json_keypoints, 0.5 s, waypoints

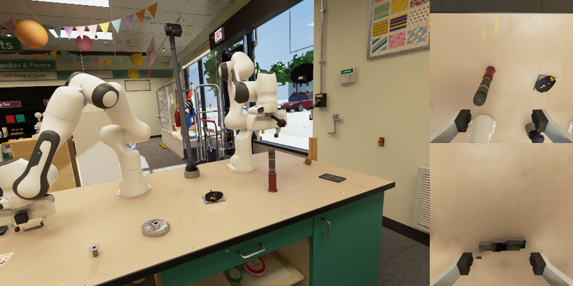R 258 -777 785, -12 1 -99, 1 100 1, 75. L 510 230 1055, 0 0 -100, 0 -100 0, 80. Camera 1318 -375 1227, -91 38 -18, 40 91 -7
{"right": {"points": [271.8, -777.7, 904.0, 257.3, -824.1, 784.4, 258.0, -729.0, 785.3]}, "left": {"points": [510.0, 229.9, 1175.5, 509.9, 180.0, 1055.4, 509.7, 280.0, 1055.5]}}

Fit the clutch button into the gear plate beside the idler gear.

{"right": {"points": [269.8, -777.5, 892.7, 255.3, -823.9, 773.1, 256.1, -728.8, 773.9]}, "left": {"points": [510.0, 229.7, 1175.5, 509.9, 179.8, 1055.5, 509.7, 279.8, 1055.5]}}
